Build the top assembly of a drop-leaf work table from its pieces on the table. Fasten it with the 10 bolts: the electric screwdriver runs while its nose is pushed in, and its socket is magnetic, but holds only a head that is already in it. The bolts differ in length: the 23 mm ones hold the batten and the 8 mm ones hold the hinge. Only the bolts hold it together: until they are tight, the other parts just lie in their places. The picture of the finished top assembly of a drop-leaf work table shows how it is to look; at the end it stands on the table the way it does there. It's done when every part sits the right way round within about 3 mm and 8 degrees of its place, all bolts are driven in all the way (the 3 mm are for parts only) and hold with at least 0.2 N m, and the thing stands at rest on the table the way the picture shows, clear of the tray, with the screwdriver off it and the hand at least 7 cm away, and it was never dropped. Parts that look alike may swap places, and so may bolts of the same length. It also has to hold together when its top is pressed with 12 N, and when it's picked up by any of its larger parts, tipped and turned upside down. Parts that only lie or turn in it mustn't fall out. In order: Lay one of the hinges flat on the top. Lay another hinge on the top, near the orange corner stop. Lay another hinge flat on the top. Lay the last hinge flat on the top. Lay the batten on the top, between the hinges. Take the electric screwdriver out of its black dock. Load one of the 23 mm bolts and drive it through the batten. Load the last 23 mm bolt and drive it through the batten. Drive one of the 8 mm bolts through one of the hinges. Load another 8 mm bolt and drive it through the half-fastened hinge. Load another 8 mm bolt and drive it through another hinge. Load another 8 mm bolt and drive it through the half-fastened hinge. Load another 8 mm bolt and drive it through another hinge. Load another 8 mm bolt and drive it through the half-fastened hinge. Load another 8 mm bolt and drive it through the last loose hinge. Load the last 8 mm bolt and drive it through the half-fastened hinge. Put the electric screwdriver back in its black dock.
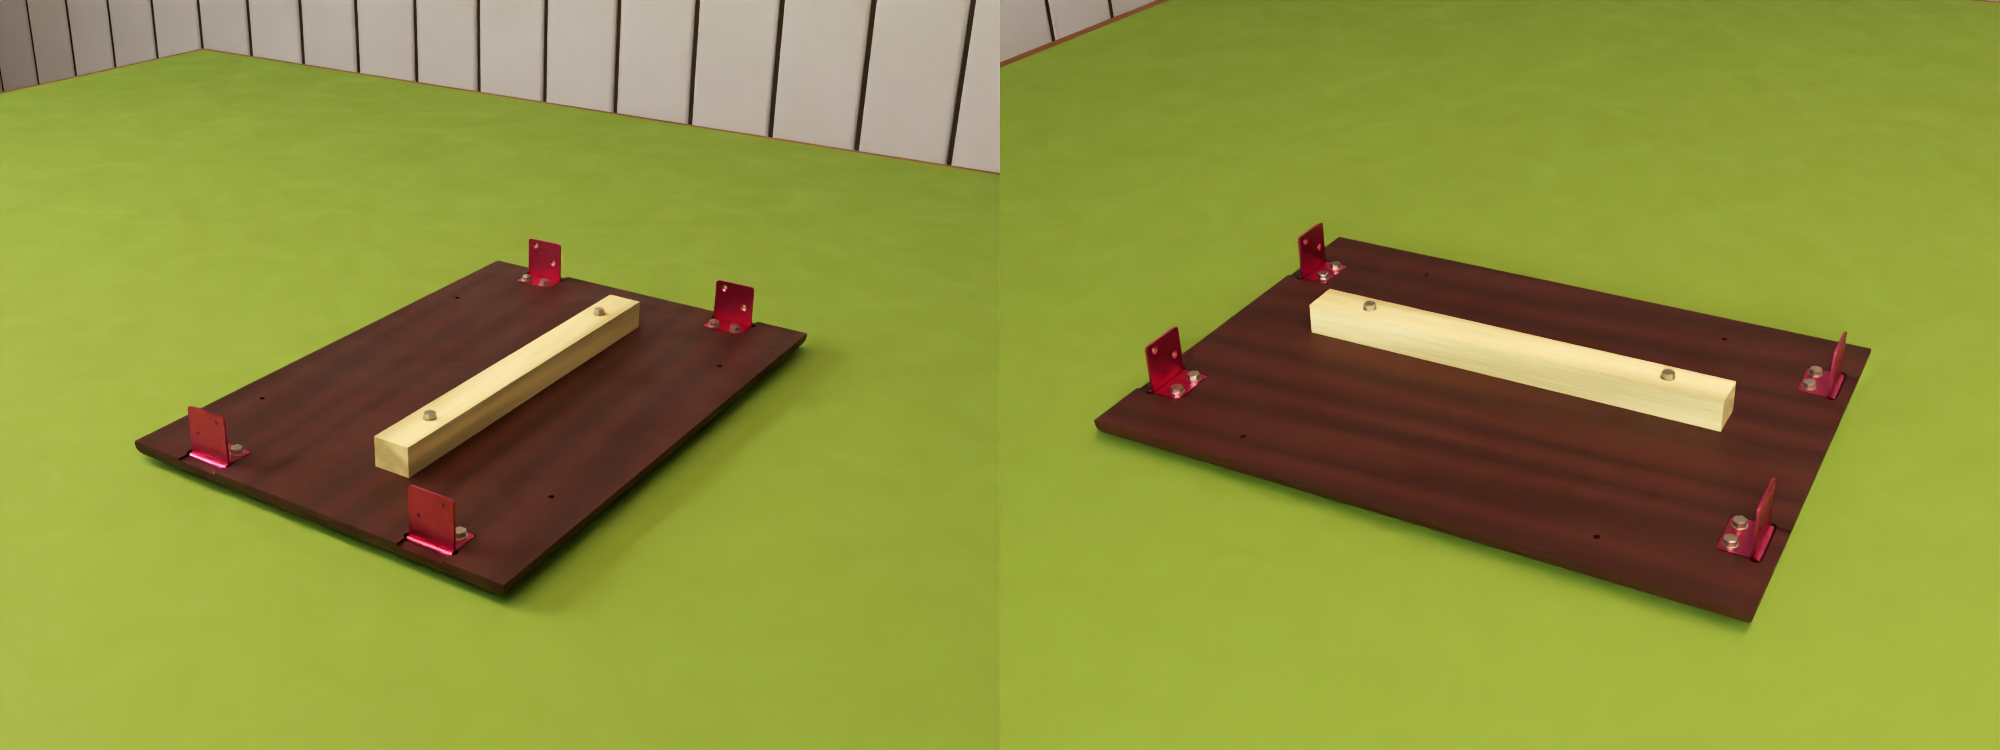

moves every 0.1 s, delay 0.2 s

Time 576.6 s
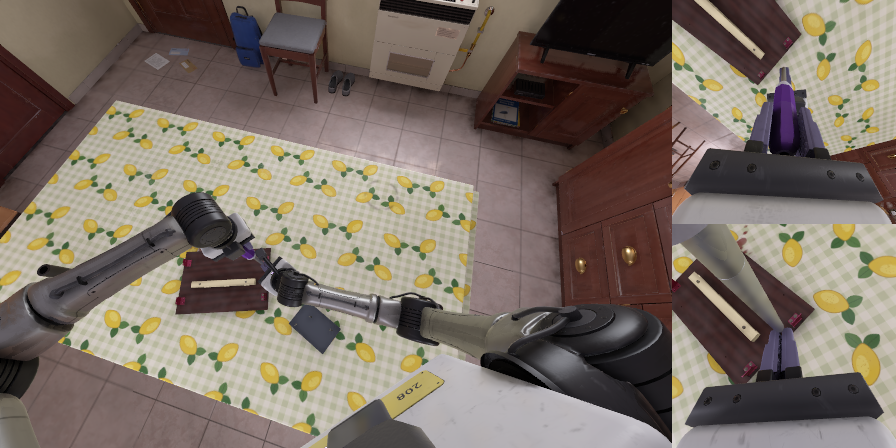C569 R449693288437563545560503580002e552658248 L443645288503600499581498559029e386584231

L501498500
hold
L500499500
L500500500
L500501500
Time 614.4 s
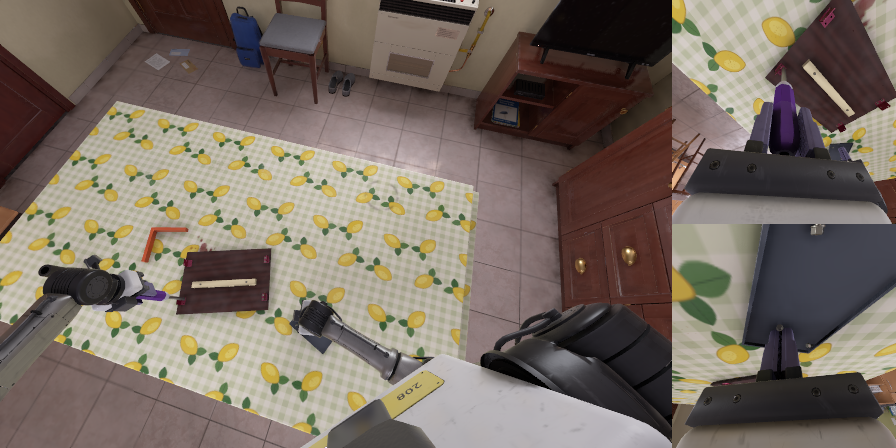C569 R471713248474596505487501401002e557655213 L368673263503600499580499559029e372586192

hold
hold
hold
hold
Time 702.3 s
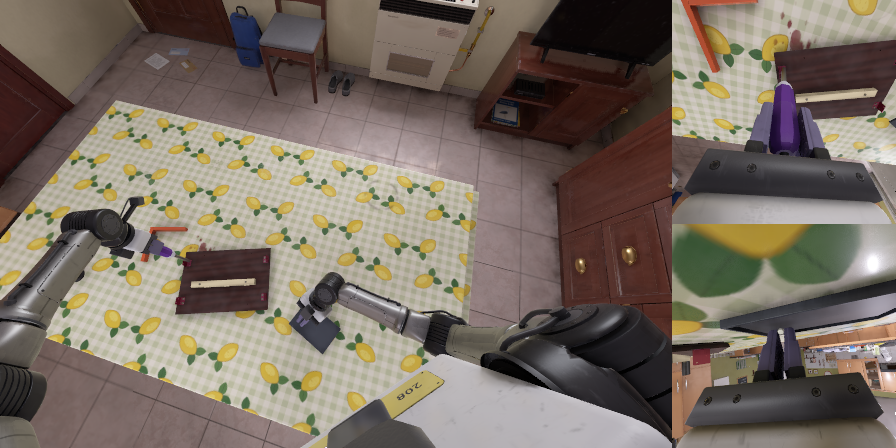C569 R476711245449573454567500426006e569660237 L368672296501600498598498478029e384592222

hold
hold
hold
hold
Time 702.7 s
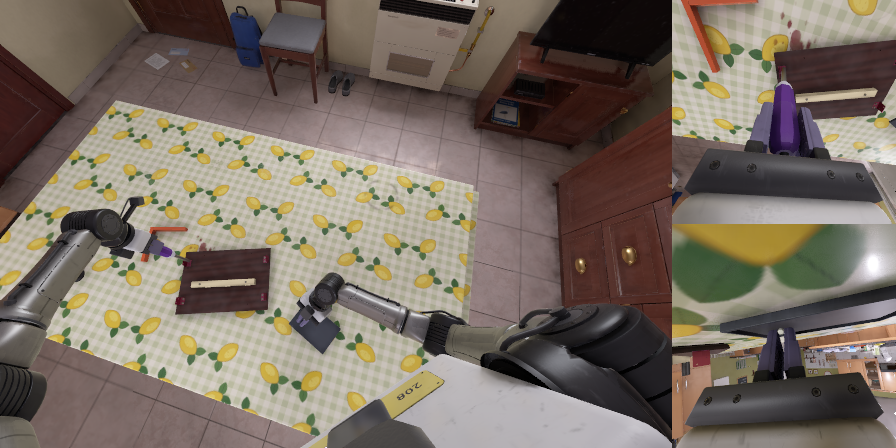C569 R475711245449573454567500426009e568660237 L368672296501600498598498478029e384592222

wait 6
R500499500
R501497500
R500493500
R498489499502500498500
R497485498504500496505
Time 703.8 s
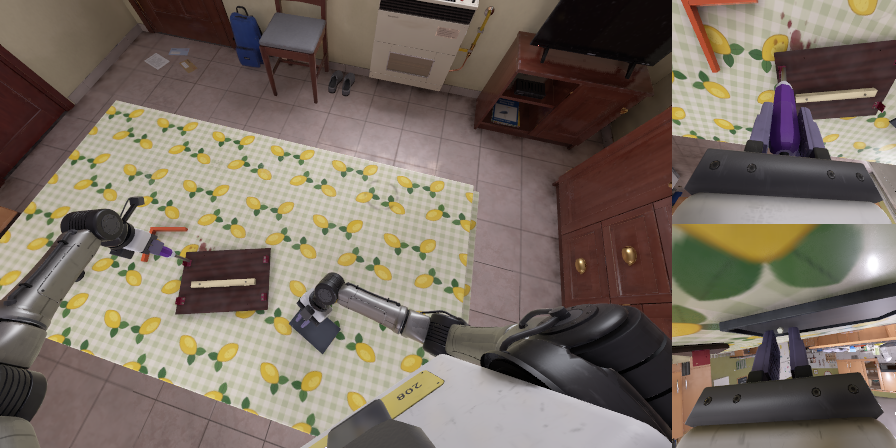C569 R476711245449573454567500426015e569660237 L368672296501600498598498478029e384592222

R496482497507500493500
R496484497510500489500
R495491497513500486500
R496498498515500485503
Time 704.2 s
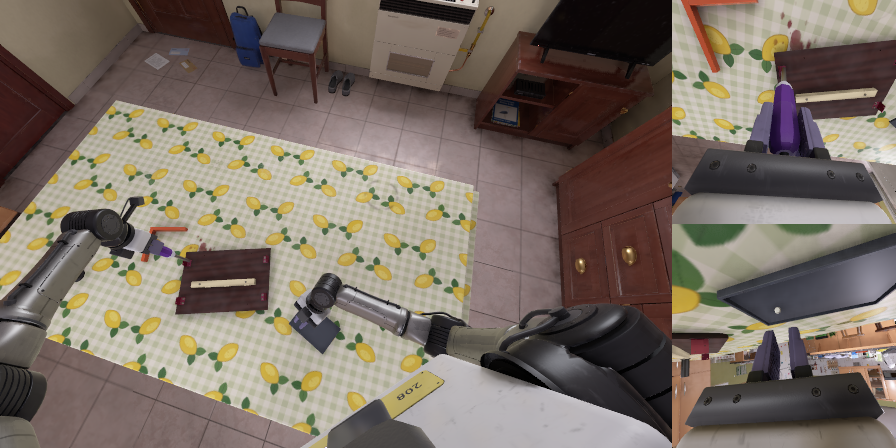C569 R475705244454579459567500426015e569660236 L368672296501600498598498478029e384592222

R498506500514500486500
R499510500511500489500e488500503
R500510500507500493500
R501508501504500496500
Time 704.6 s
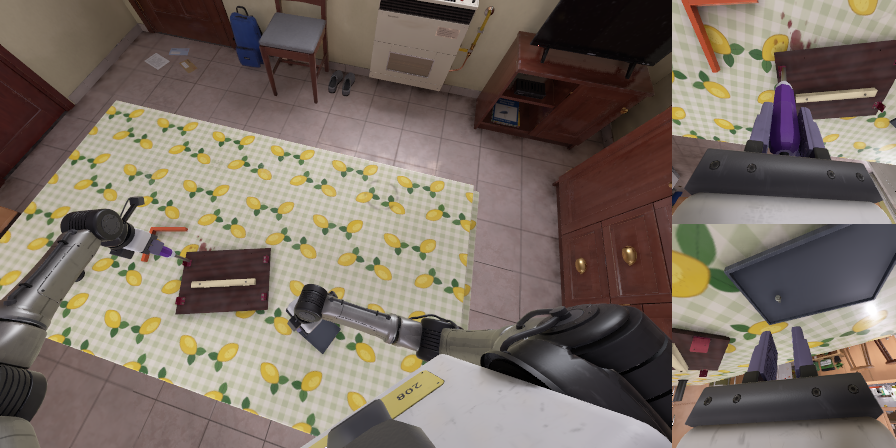C569 R473704242473593477567501425021e563660235 L368672296501600498598498478029e384592222

hold
R500501500
hold
hold
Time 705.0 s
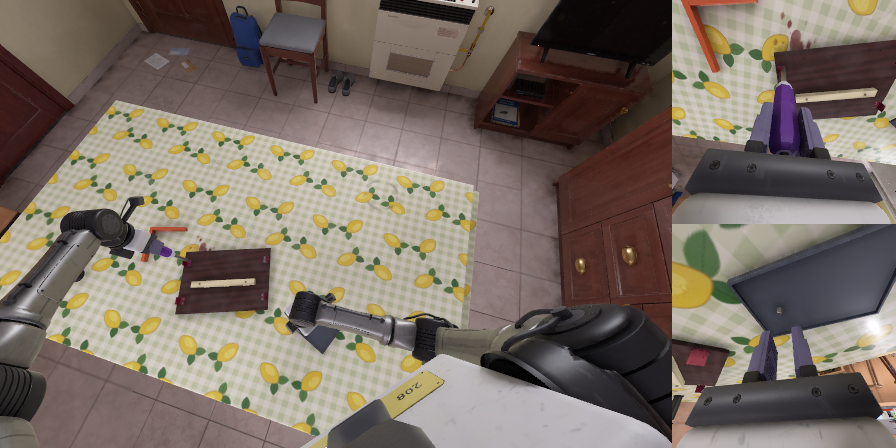C569 R473707242480597484567502426021e561660236 L368672296501600498598498478029e384592222

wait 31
R500500500500500500487
R500502500
R500504500
R499506500
R499508500
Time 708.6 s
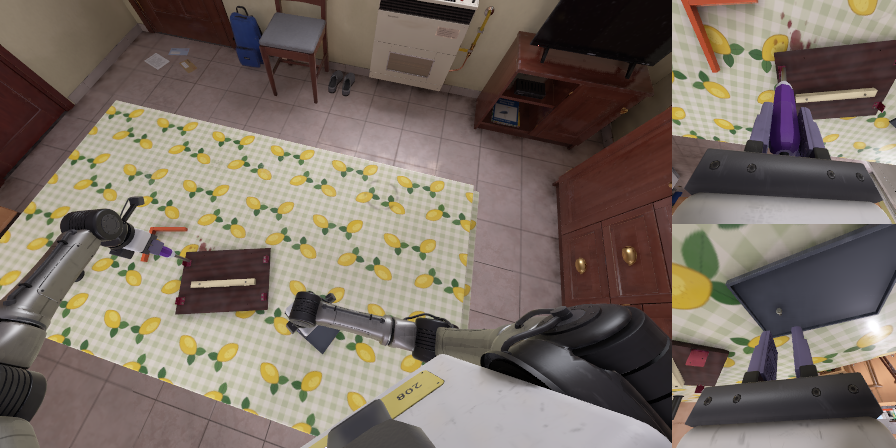C569 R473708242480597484567502426021e561660235 L368672296501600498598498478029e384592222

R499508500
R500508500
R499506500
R499504500
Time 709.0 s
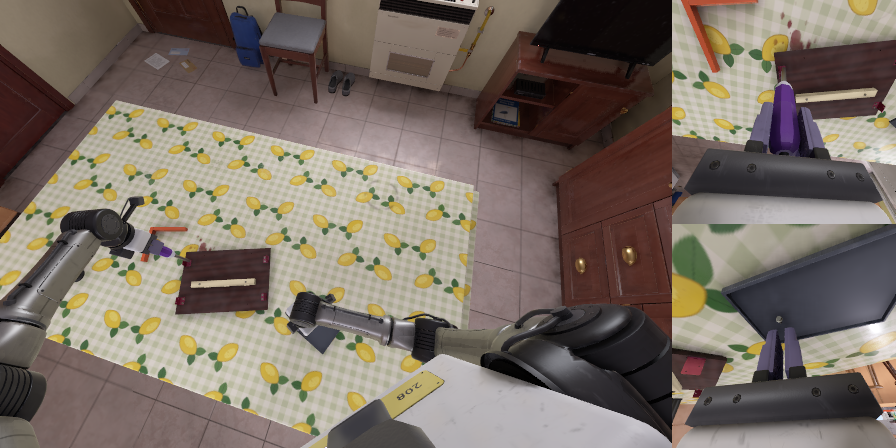C569 R473711242480597484567502426007e560660235 L368672296501600498598498478029e384592222

R500502500
hold
R501501500
R500502500
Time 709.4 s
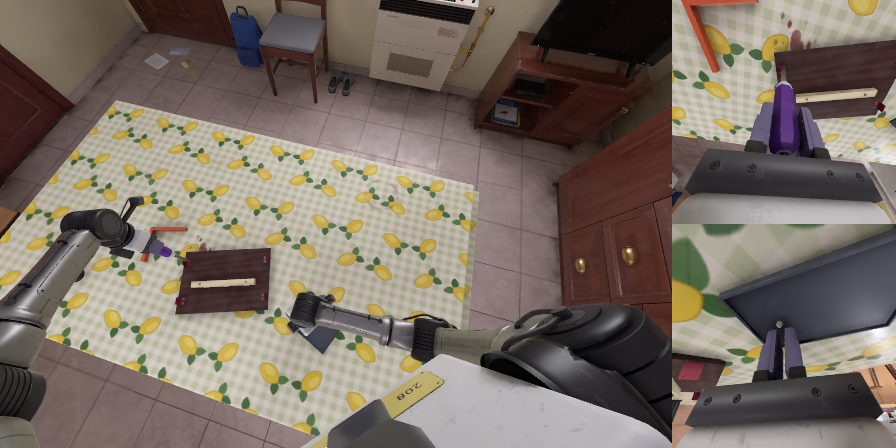C569 R472712242479597484567502426007e560660235 L368672296501600498598498478029e384592222

hold
R499501501
R500502501
hold
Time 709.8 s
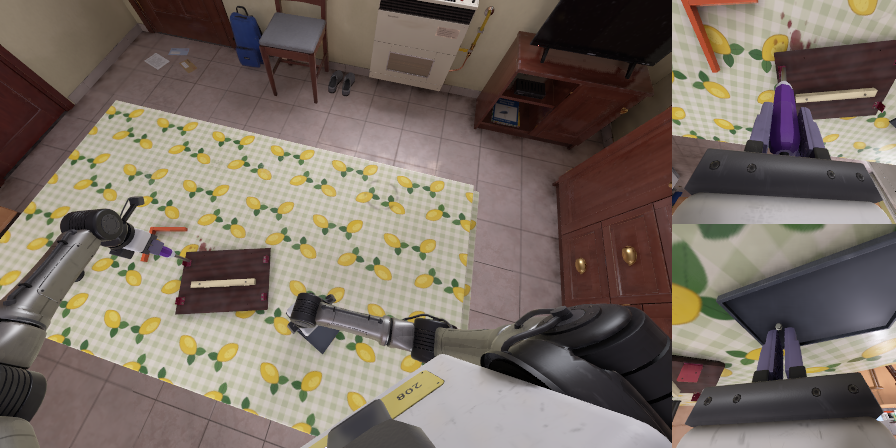C569 R473713242479597484567502426007e560660235 L368672296501600498598498478029e384592222

hold
R500501500500500500493
hold
hold
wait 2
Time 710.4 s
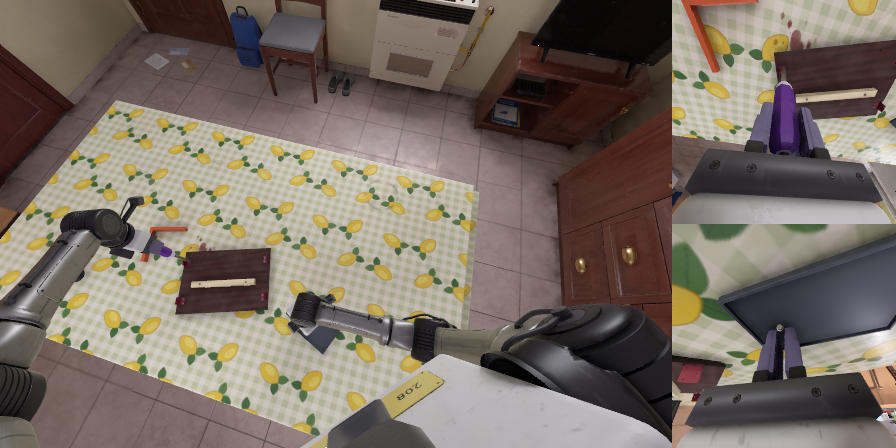C569 R473713242479597484567502426005e560660235 L368672296501600498598498478029e384592222

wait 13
L500500500
L500502500
L500502500
L500502500
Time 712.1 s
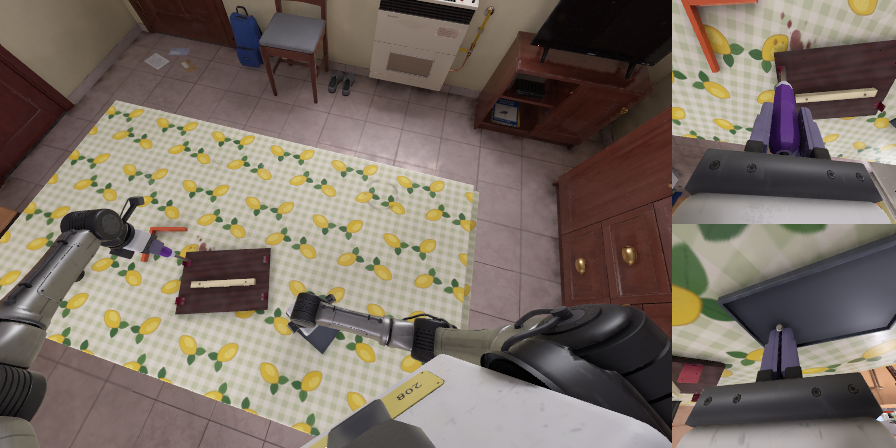C569 R473713242480597484567502426002e560660235 L368672296501600498598498478029e384592222

L500504500
hold
L501503499
hold
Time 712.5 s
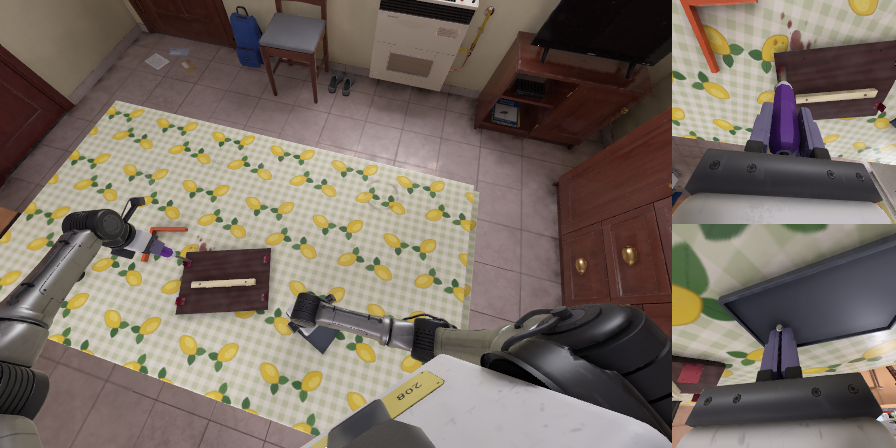C569 R473713242480597484567502426002e560660235 L368673296502600498598498478029e384593222

hold
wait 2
L500503499
hold
hold
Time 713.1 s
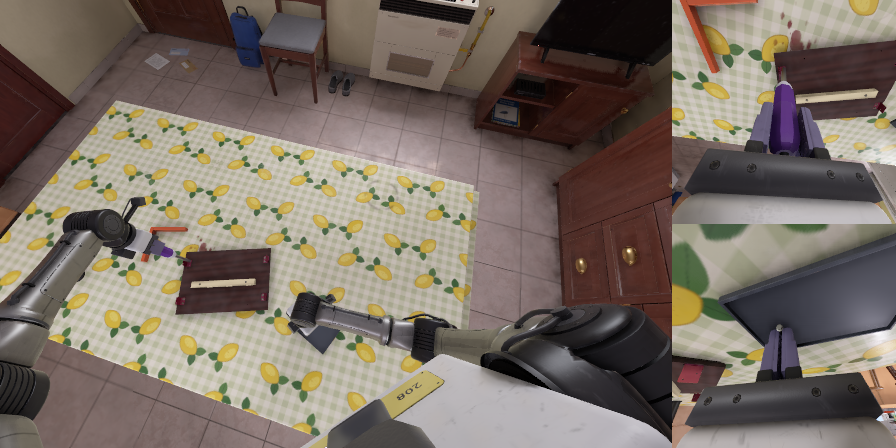C569 R473713242479597484567502426002e560660235 L368673296501600498598498478029e384593222

hold
hold
hold
L501504499
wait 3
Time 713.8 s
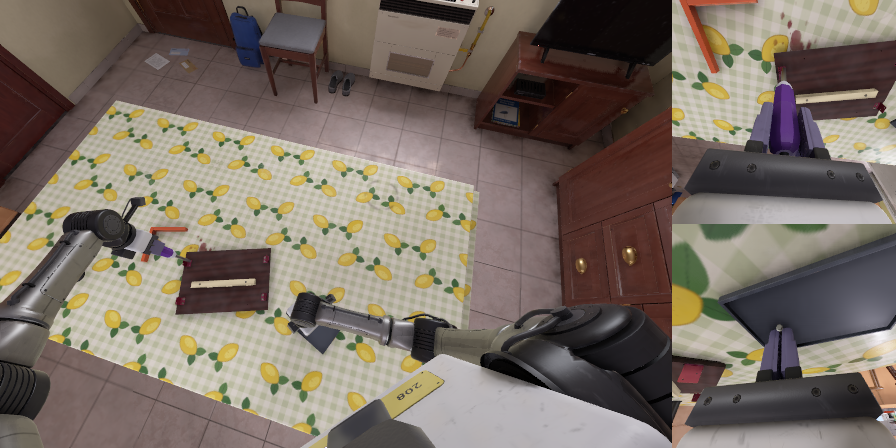C569 R473713242479597484567502426002e560660235 L368673296502600498598498478029e384593222

L500504499
hold
hold
hold
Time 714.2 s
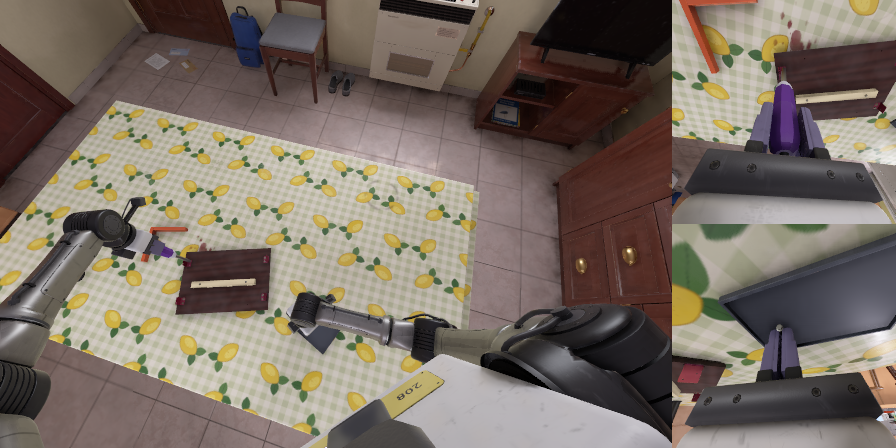C569 R473713242479597484567502426002e560660235 L368673296502600498598498478029e384593222

hold
L501503499
hold
hold
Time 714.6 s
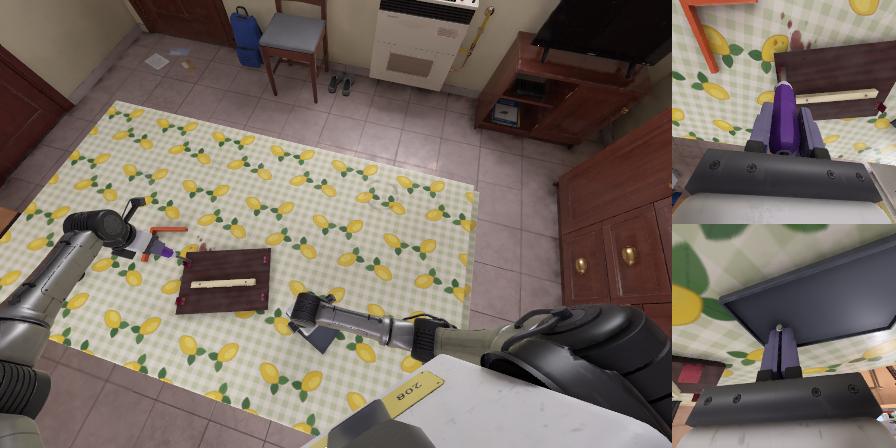C569 R472713242479597484567502426002e560660235 L368673296502600498598498478029e384593222

L501504499
hold
hold
hold
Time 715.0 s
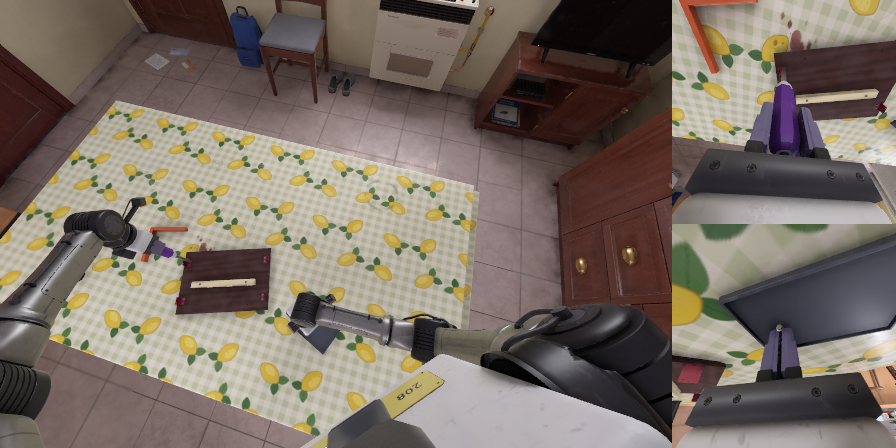C569 R472713242479597484567502426002e560660235 L368673296501600498598498478029e384593222

hold
hold
hold
hold
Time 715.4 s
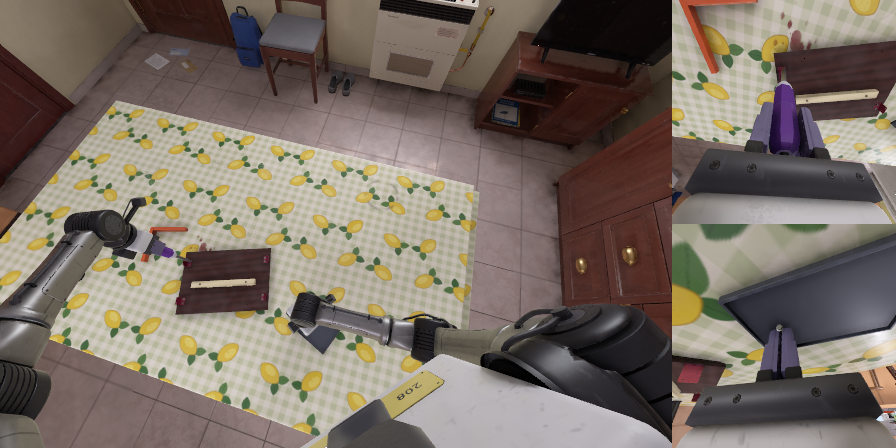C569 R472713242479597484567502426002e560660235 L368673296501600498598498478029e384593222

L500504499
hold
hold
hold
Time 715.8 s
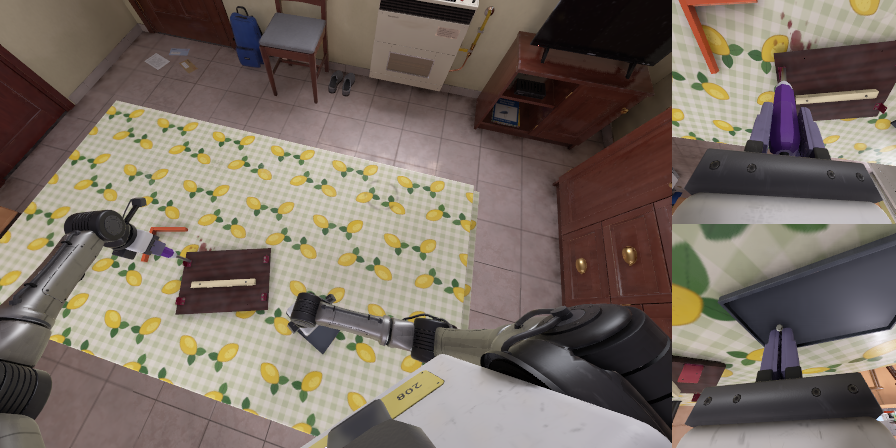C569 R472713242479597484567502426002e560660235 L368673296502600498598498478029e384593222

hold
hold
hold
hold
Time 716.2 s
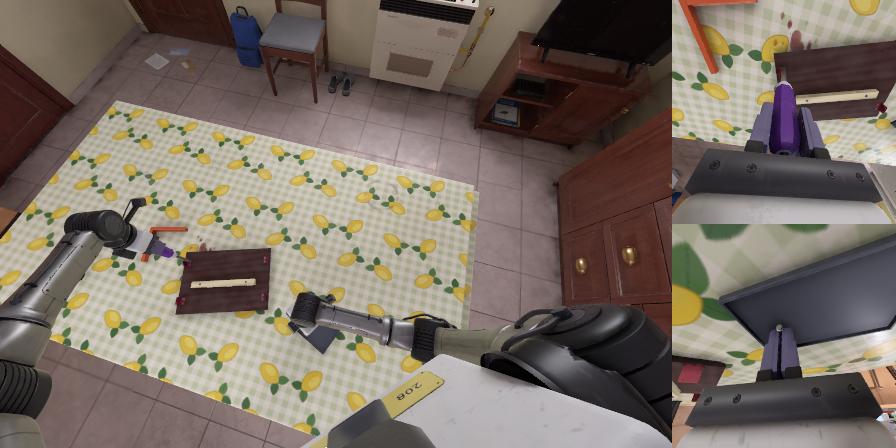C569 R472713242479597484567502426002e560660235 L368673296502600498598498478029e384594222

hold
hold
hold
hold
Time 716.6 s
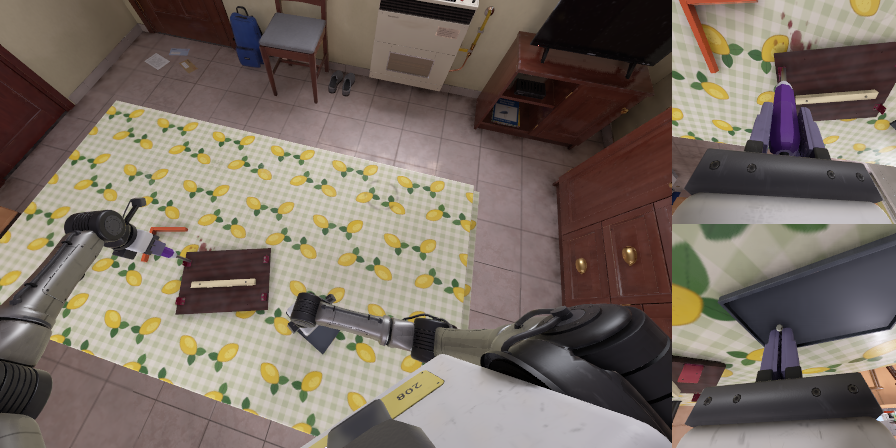C569 R472713242479597484567502426002e560660235 L368673296502600498598498479029e384594222

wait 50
R501499499 L501502500
R500496499 L502501500500500501500e500497501
R500490500500499499500 L505501499501500503500
R499484502 L508501498502500506500
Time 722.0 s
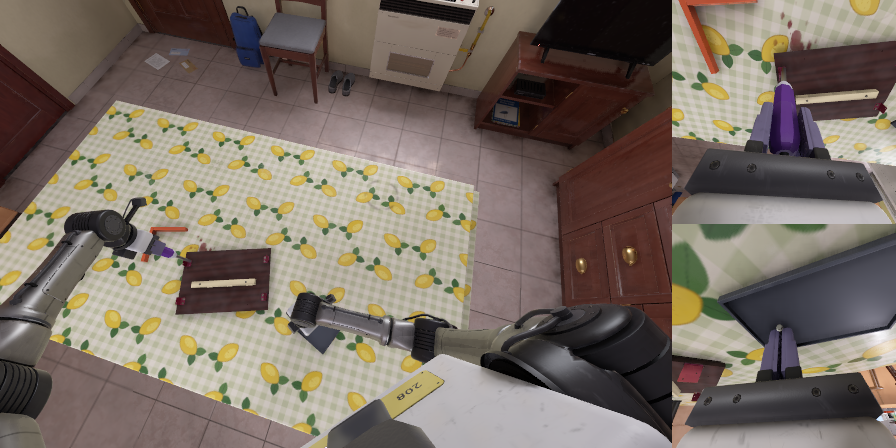C569 R473713242479597484567502426002e560660235 L368673296501600498598498478029e384593223

R498483504503495498500 L513501496502500509500
R497484507506491496500 L518502495503500512500
R495488511508486493500e486499521 L520503494503500513500
R493492515511481491500 L520504494503500513500
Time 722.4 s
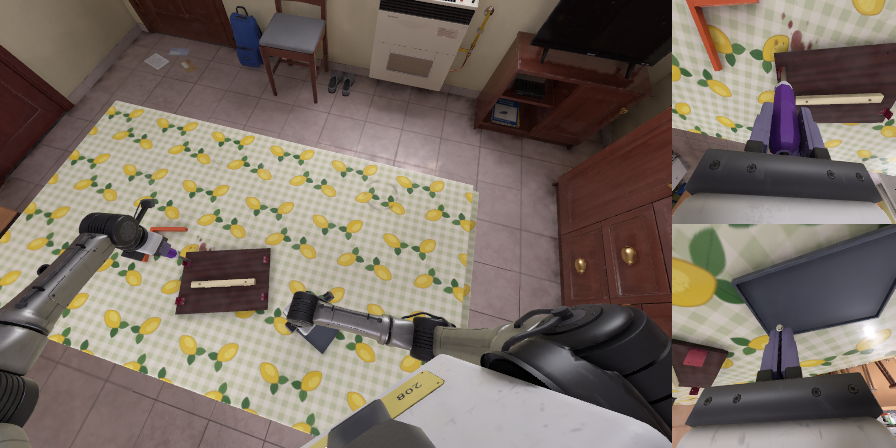C569 R471706244483597486571502430002e557658238 L370672295490599500597510479029e381590221

R491494518513479491500 L520506494503500513500e500499501
R490495518514479493500 L519506495503500513500
R490495518515478494500 L516503496502500510500
R491494519516478495500 L512497497501500507500
